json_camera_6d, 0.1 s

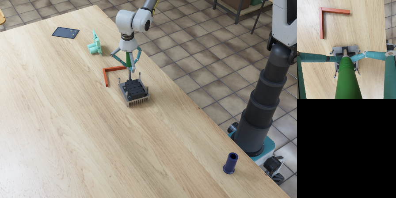R -90 -141 1545, 2 68 74, 98 14 -15, 20, tips 0 -17 165, 14 8 164, -14 8 165. Base. Camera 1141, 1 -69 -72
{"arm": {"position": [-0.090, -0.141, 1.545], "rotation": [0.209, -0.724, 0.657, 0.978, 0.143, -0.154], "gripper": 0.020, "thumb": [0.000, -0.017, 0.165], "index": [0.014, 0.008, 0.164], "middle": [-0.014, 0.008, 0.165]}, "base": [0.000, 0.000, 0.000]}

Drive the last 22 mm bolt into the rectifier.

{"arm": {"position": [-0.089, -0.139, 1.548], "rotation": [0.213, -0.725, 0.655, 0.977, 0.145, -0.157], "gripper": 0.005, "thumb": [0.000, 0.000, 0.154], "index": [-0.006, -0.008, 0.149], "middle": [-0.001, -0.002, 0.156]}, "base": [0.000, 0.000, 0.000]}
